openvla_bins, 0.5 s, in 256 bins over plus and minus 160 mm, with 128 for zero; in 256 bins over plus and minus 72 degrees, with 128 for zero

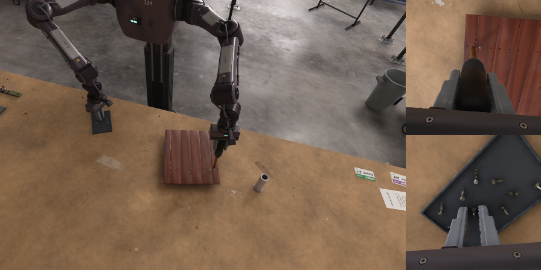R -537 -96 1318, -12 63 77, -38 69 -62, 13. L 72 49 1043, -12 64 76, -99 -3 -13, 33. Base. Camera 1038, 12 -63 -77

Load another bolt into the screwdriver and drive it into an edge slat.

128 128 128 128 128 128 30 128 129 130 128 128 128 1 128 128 128
